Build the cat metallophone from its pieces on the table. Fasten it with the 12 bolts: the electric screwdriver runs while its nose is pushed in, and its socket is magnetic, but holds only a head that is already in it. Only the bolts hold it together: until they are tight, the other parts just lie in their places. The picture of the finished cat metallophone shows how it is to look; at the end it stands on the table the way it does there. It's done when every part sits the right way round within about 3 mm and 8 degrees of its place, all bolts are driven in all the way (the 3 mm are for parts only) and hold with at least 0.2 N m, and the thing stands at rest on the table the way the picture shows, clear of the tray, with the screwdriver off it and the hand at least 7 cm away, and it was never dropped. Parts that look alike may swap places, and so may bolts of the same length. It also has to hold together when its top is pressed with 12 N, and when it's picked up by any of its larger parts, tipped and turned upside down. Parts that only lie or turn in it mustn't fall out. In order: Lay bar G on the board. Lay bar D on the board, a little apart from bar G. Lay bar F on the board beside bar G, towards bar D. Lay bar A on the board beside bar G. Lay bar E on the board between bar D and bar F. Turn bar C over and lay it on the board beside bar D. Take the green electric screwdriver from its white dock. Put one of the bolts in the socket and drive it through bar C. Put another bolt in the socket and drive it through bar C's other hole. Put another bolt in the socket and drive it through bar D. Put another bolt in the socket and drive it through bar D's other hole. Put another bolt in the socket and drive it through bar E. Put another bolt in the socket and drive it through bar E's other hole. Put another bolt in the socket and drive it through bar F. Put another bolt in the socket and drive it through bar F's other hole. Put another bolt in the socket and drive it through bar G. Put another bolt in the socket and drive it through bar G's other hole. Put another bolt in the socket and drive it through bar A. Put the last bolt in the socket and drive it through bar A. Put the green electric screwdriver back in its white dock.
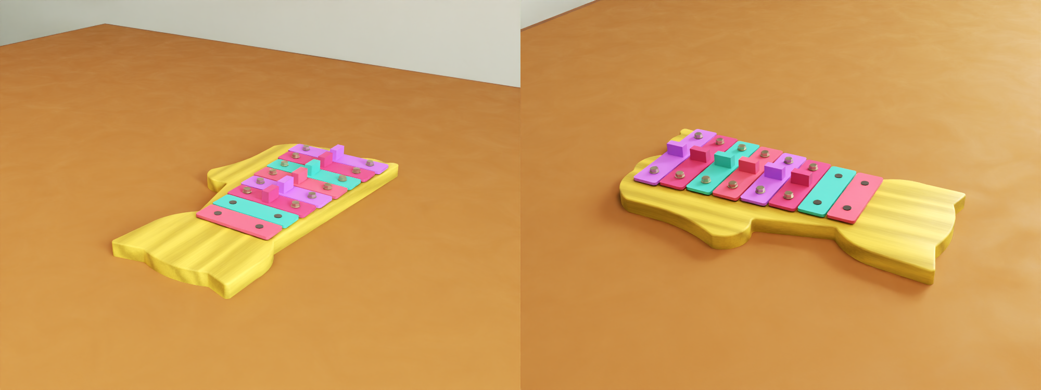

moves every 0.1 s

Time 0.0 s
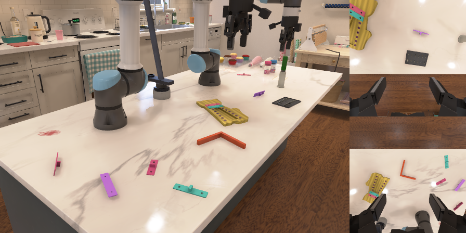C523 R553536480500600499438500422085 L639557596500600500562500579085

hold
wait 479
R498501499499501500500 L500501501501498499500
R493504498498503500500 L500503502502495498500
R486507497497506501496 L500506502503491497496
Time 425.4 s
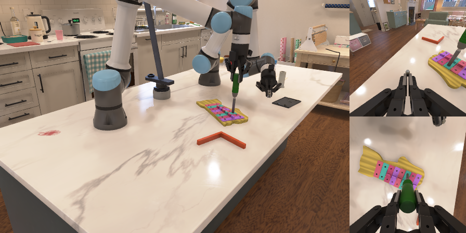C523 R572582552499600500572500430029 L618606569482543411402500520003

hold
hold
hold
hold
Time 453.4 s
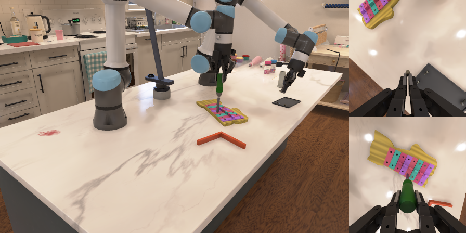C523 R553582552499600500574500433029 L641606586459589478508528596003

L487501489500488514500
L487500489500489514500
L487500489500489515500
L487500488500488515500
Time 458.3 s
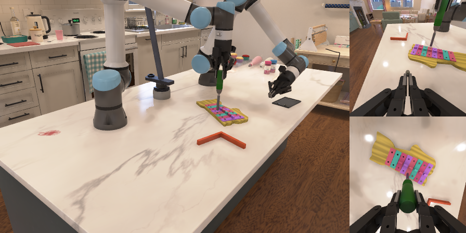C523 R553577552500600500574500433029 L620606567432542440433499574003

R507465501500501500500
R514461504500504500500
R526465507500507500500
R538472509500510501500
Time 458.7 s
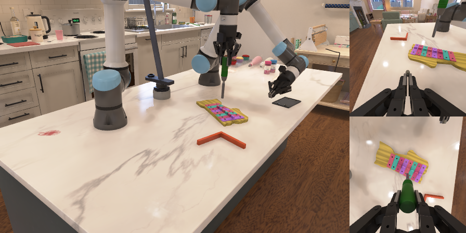C523 R560562553500600500570500429029 L620606567432543440433499574003

R546481509500512501500
R549488510500513500500
R549492511501513499500
R550491510501514499500
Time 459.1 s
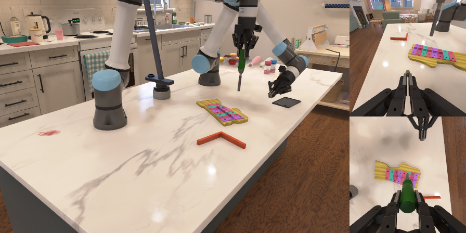C523 R580555558499600500555500417029 L620606567432543440433499574003

R550491508500514499500
R548491508500513500500
R549491508500513500500
R550492508500513499500
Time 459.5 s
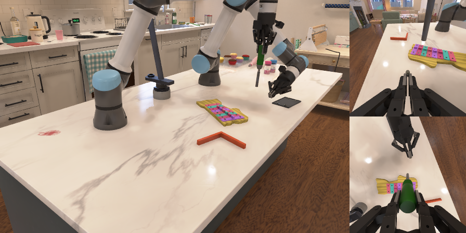C523 R602551562499600500537500407029 L620606567432543440433499574003

R547498508500512499500
R538506508501510500500
R522516505501506500500
R508520502500502499500
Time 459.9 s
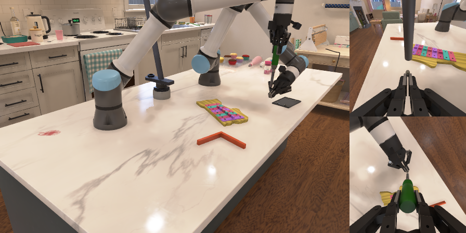C523 R618554565499600500522500403029 L620606567432543440433499575003

R501515501
R499508501
L499500500
hold
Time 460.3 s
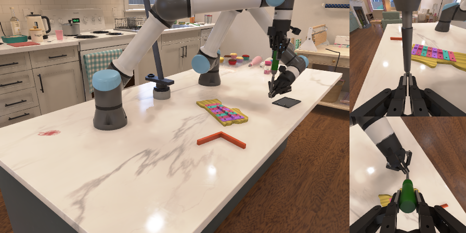C523 R618558565500600500522500402029 L620606568432542440433499574003

L500499500
hold
hold
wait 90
R500500500
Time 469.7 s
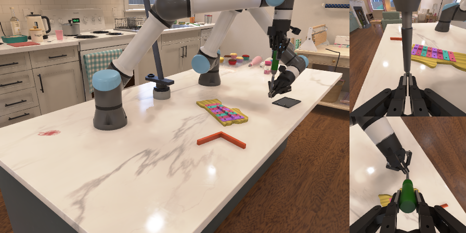C523 R618558565500600500522500403029 L620606567432542440433499574003

R498502499500499500500
R497503498500498500500
R499503499
R500503500
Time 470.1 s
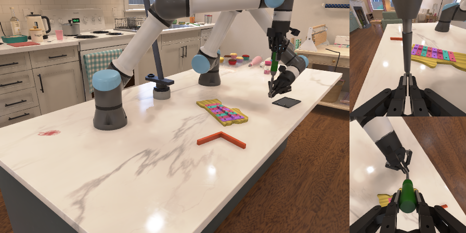C523 R617560565500600500524500403029 L620606568432542440433499574003

R500503502
R500501502
R500502501 L500500500
R500502500
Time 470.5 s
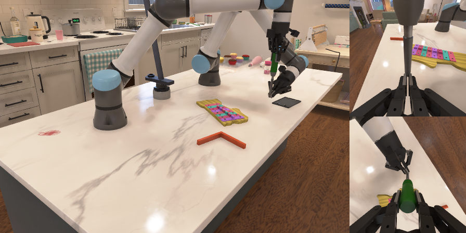C523 R617561565500600500524500403029 L620606568432543440433499575003

hold
hold
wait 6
L500500500500500500514
L500500500500500500506
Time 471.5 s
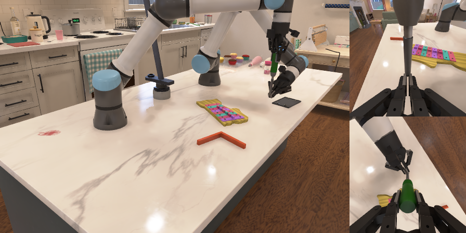C523 R617561565500600500524500403029 L620606568432543440433499575004

hold
hold
hold
hold
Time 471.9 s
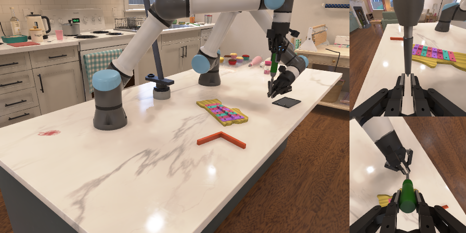C523 R617561565500600500524500403029 L620606568432543440433499574012

L502499502
L506496506
R500496500 L511493510499502498500
R500489500 L514493514499506494500
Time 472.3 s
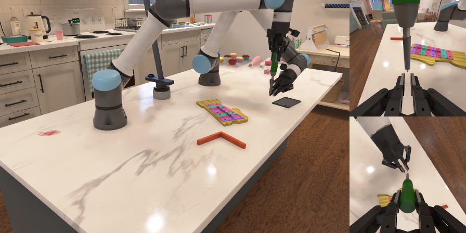C523 R617560565500600500524500403029 L623604571432544441435502576012

R492488499 L514496515499509491500
R477493497 L511499512498512489500
R462499495 L509501510498514488500
R452505494 L507502508498514488500
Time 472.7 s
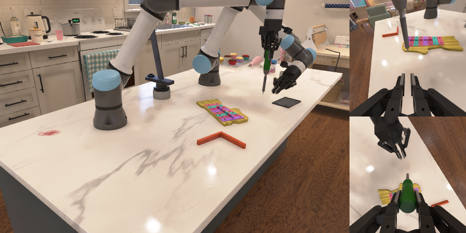C523 R605558564500600500524500403029 L628603576431554452451514586012

R448509494 L507503508498513487500
R448509494 L507503509498513487500
R448508494 L507503509498513487500
R449509493 L506503508498513487500
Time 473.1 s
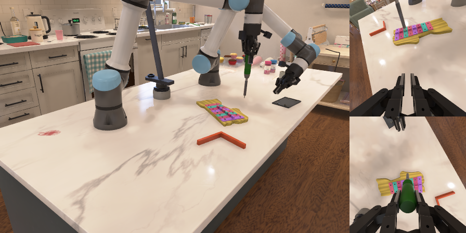C523 R583563561501600500524500403029 L631605580434565463472525593012

R454514492 L506503508498513487500
R463522493 L507502509498513487500
R475526496 L507502509498513487500
R488524499 L507502508498513487500
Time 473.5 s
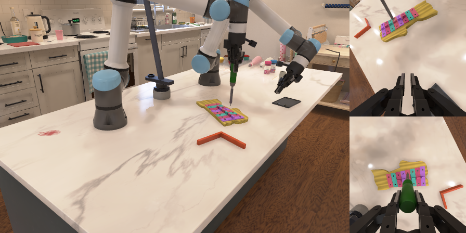C523 R569572558500600500524500403029 L634606584440575472493531595012

R497518500 L507503508498513487500
R500512500 L507503508498513487500
R501505500 L506503508498513488503
L506503508498513487500
